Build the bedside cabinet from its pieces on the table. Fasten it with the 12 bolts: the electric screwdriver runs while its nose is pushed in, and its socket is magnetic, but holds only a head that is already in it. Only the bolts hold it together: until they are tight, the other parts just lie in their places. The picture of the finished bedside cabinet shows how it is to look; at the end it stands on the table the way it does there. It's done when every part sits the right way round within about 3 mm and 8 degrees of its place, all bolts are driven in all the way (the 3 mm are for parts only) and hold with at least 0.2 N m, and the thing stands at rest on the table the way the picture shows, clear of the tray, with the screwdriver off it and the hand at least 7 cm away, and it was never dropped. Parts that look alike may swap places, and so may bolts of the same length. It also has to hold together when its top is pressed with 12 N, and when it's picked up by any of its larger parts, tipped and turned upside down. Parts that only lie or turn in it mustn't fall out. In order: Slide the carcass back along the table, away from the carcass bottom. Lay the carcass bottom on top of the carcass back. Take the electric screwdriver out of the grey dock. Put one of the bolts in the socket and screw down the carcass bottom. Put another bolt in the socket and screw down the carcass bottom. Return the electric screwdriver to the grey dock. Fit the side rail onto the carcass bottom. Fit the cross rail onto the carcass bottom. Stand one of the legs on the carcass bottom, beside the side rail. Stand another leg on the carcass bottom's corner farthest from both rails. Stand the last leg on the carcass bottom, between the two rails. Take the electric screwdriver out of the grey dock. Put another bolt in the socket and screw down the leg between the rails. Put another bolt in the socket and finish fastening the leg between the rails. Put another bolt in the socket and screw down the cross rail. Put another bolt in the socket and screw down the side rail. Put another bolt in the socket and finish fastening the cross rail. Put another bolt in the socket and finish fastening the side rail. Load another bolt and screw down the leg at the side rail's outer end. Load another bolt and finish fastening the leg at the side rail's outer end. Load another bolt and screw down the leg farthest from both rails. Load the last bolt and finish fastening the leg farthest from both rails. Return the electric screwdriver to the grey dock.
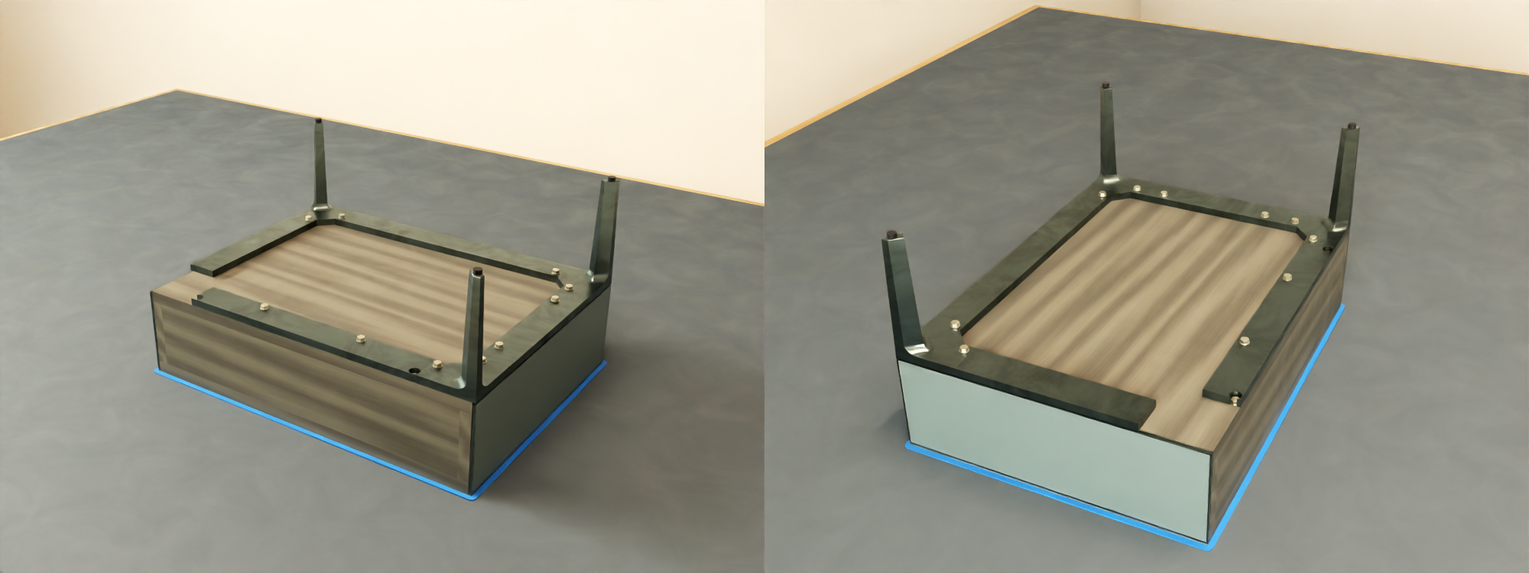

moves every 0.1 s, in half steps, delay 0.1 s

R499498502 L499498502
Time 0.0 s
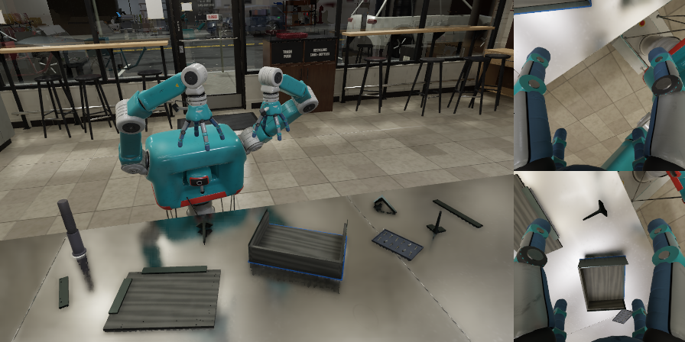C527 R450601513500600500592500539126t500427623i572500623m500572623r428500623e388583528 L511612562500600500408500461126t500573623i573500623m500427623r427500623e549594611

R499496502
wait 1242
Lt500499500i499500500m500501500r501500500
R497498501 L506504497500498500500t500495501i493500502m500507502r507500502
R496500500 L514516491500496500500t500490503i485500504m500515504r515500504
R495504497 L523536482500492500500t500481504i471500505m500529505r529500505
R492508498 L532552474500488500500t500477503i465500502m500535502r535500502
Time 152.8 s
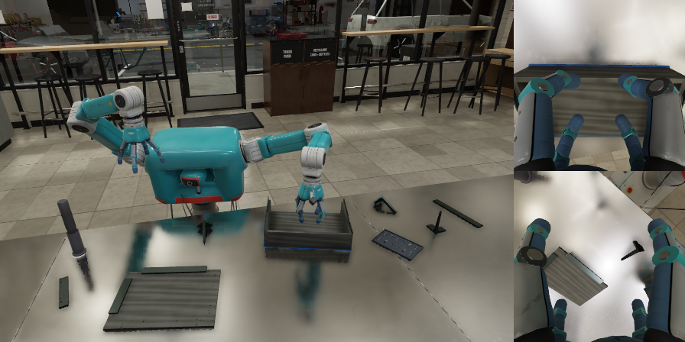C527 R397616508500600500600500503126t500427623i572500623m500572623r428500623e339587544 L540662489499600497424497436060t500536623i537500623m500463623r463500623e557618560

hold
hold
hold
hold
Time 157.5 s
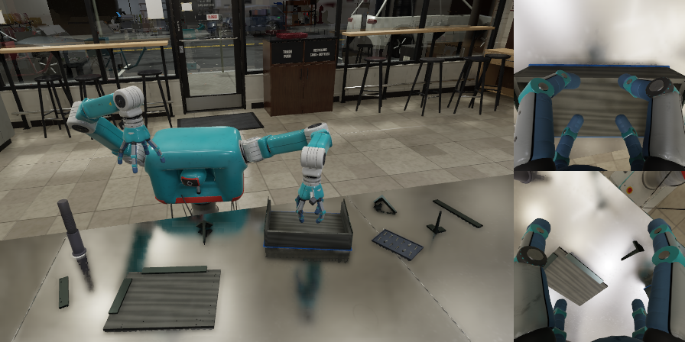C527 R397616508500600500600500503126t500427623i572500623m500572623r428500623e339587544 L540662489499600497424497436060t500536623i537500623m500463623r463500623e557618560

hold
hold
hold
hold
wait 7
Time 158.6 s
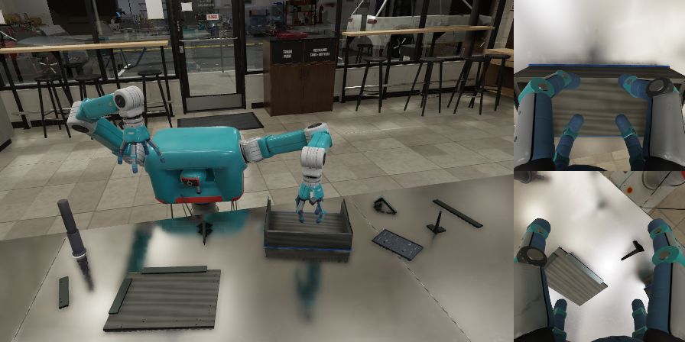C527 R397616508500600500600500503126t500427623i572500623m500572623r428500623e339587544 L540662489499600497424497436060t500536623i537500623m500463623r463500623e557618560

hold
hold
hold
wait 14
R499496502 L498496504
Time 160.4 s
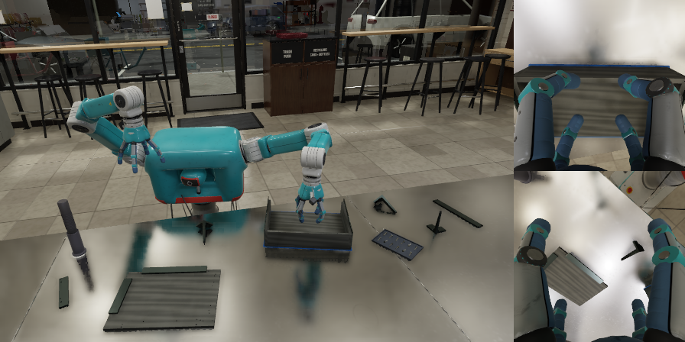C527 R397616508500600500600500503126t500427623i572500623m500572623r428500623e339587544 L540662489499600497424497436060t500536623i537500623m500463623r463500623e557618560

R500488504e498510483 L495488504
R500472504e497514467 L497472505e504494500
R500458504498500499500e501504467 L498456504
R500448504e505488473 L501448503
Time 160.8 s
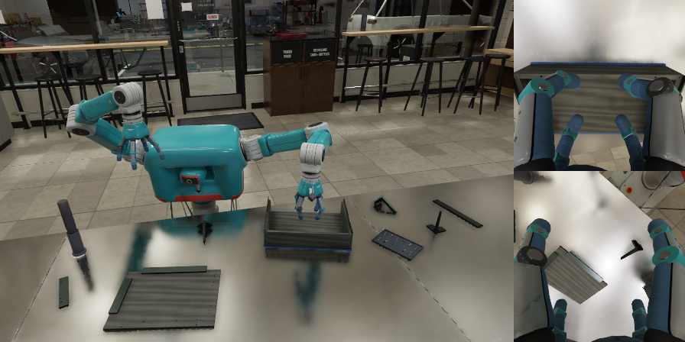C527 R397611509500600499600500503126t500427623i572500623m500572623r428500623e339589539 L539657489499600497424497436060t500536623i537500623m500463623r463500623e557615560

R500440504e506466488 L499440502e502470496
R499438502e504446500 L499438502e504472493
R502440501e503438504 L502440501500500500500e503464495
R500442500e500438500 L499442502e502462496
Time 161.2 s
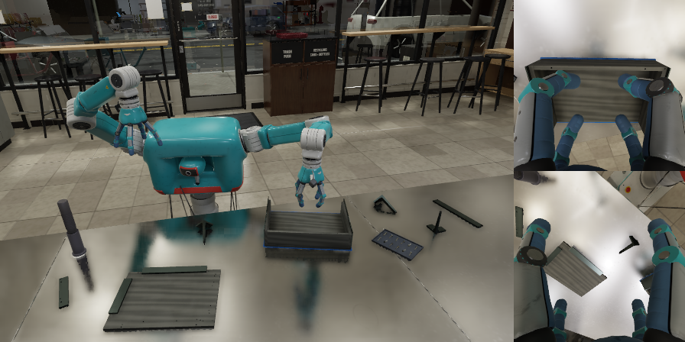C527 R397598509501600499600499503126t500427623i572500623m500572623r428500623e342579539 L540644489499600497424497436060t500536623i537500623m500463623r463500623e556607559

R500452500e497446496 L499454502e503468495
R501466498e493458492 L502466501e504480493
R501480498502500501500e494474490 L500480500
R500492500 Le504504493
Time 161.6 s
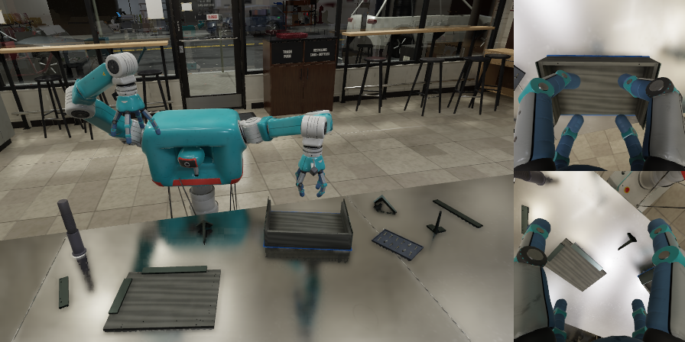C527 R397591508501600499600499503126t500427623i572500623m500572623r428500623e342572540 L539637489499600497423497436060t500536623i537500623m500463623r463500623e556603559

L500498500
L502500501
L499492502500500500500
hold
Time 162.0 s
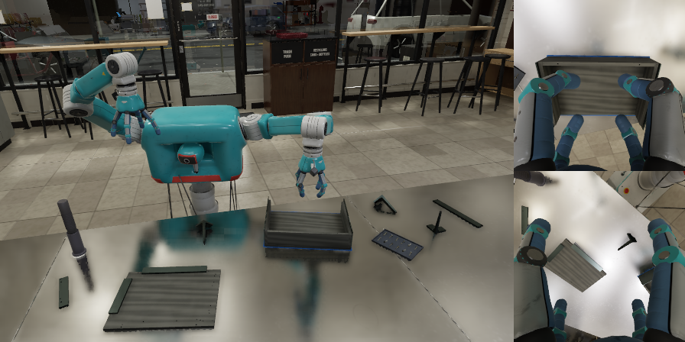C527 R397591508500600500600500503126t500427623i572500623m500572623r428500623e341571539 L539637489499600497424497436060t500536623i537500623m500463623r463500623e556604558

hold
hold
hold
hold
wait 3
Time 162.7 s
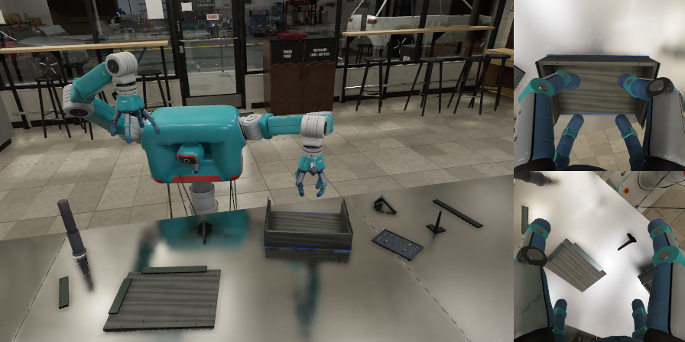C527 R397590508500600500600500503126t500427623i572500623m500572623r428500623e341570539 L539637489499600497424497436060t500536623i537500623m500463623r463500623e556604558

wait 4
B496500499
R498496504 L498496499 B485500497
R495496509 L496494500 B471500494
R491494513497502501500 L492492503498502499500 B464500492
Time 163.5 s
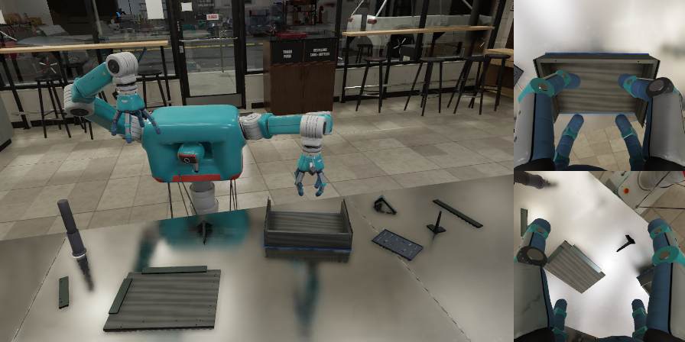C527 R396591515500600500600500502126t500427623i572500623m500572623r428500623e340570547 L538637494499600497423497436060t500536623i537500623m500463623r463500623e556604563

R493494510 L490494502 B466500492
R496498498500502500500 B477500493
R501502494 L502502496 B487499499
R512500490503498499500 L514500507502498501500 B483499512
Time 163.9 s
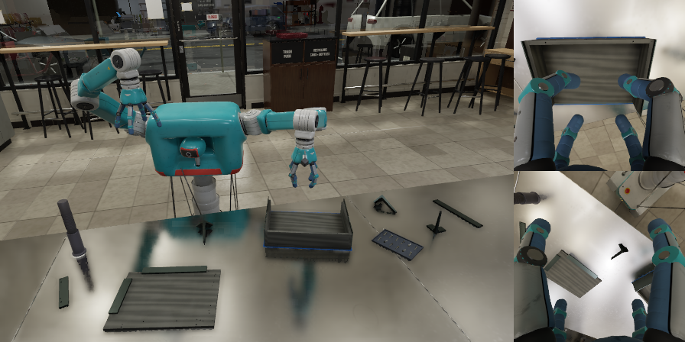C527 R394591526500600499600500499126t500427623i572500623m500572623r428500623e338571558 L535637503499600497422497438060t500536623i537500623m500463623r463500623e554604571

R531496493500492500500 L535496532500492500500 B470499528
R545490510497488501500 L551490558497488501500 B462499538
R541490512497490501500 L545490557497490501500 B463500540
R522498496 L525498522 B472502533
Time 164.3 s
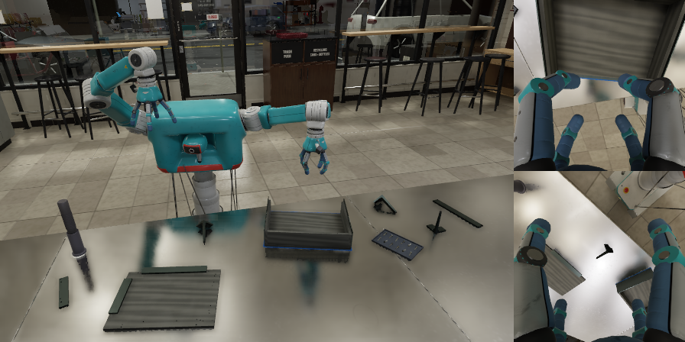C527 R408589540500600499599500514126t500427623i572500623m500572623r428500623e351570565 L552635538499600496432496427060t500536623i537500623m500463623r463500623e562603607

R502508483 L502508483 B487502522
R479502493501504498500 L478502468503506499500 B506501512
R466496500501508498500 L467494467503508499500 B523501510
R479498498 L478498473 B536502509
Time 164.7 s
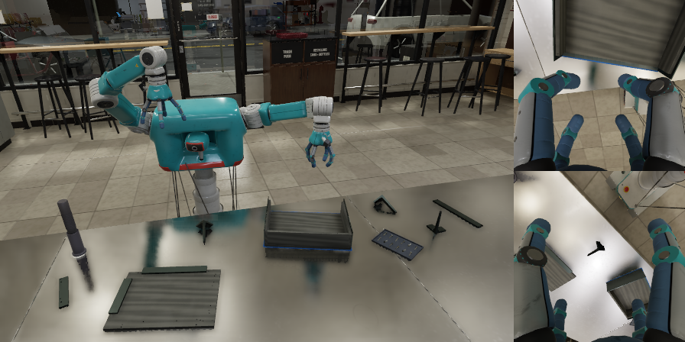C527 R412590537501600499599499517126t500427623i572500623m500572623r428500623e353571560 L555636538500600497434497425060t500536623i537500623m500463623r463500623e563604608

R493500496 L491502482500502500500 B546501508
R494498499500502500500 L493498492 B552501507
R493496501 L493496496500502500500 B550502507
L499496502 B543502505
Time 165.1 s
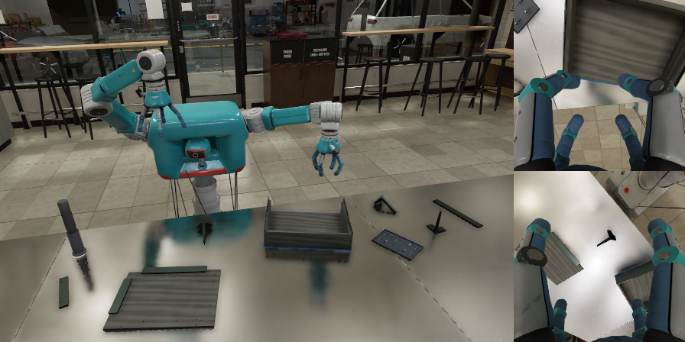C527 R418591514500600500598499520126t500427623i572500623m500572623r428500623e358571536 L562637520500600497436498423060t500536623i537500623m500463623r463500623e567604592

R497494510 L497496501 B532502499
R489496508500504500500 L489494492498504499500 B516503494
R483496507 L484492487
R488494510 L489492494500502500500
